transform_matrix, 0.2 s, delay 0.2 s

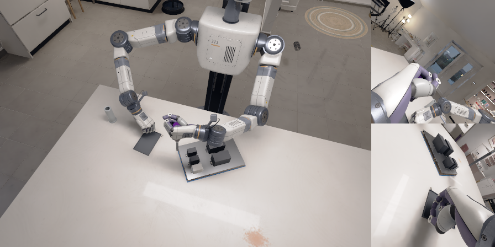R 501 -295 782, 10 -5 -99, 28 96 -2, 0, tips 18 40 106, 19 53 107, 7 44 67, -10 42 59, -21 41 54. L 586 -139 1091, -48 -87 0, -87 48 -13, 0, tips 36 -66 101, 20 -37 70, 5 -35 70, -9 -30 67, -21 -28 67. Base. Camera 1045 81 1784, -54 -16 -83, -30 95 2
right matrix: -0.954 0.284 0.099 0.501 0.280 0.959 -0.050 -0.295 -0.109 -0.020 -0.994 0.782; gripper: 0.000; thumb: 0.018 0.040 0.106; index: 0.019 0.053 0.107; middle: 0.007 0.044 0.067; ring: -0.010 0.042 0.059; little: -0.021 0.041 0.054
left matrix: -0.116 -0.867 -0.484 0.586 0.067 0.480 -0.875 -0.139 0.991 -0.134 0.002 1.091; gripper: 0.000; thumb: 0.036 -0.066 0.101; index: 0.020 -0.037 0.070; middle: 0.005 -0.035 0.070; ring: -0.009 -0.030 0.067; little: -0.021 -0.028 0.067
base: 0.000 0.000 0.000

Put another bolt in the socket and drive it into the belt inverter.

right matrix: -0.948 0.235 0.212 0.505 0.234 0.972 -0.033 -0.280 -0.214 0.019 -0.977 0.800; thumb: 0.018 0.042 0.105; index: 0.020 0.050 0.105
left matrix: -0.120 -0.867 -0.484 0.585 0.061 0.480 -0.875 -0.139 0.991 -0.134 -0.005 1.092; thumb: 0.034 -0.069 0.099; index: 0.021 -0.044 0.057; middle: 0.005 -0.043 0.057; ring: -0.010 -0.042 0.050; little: -0.023 -0.041 0.047
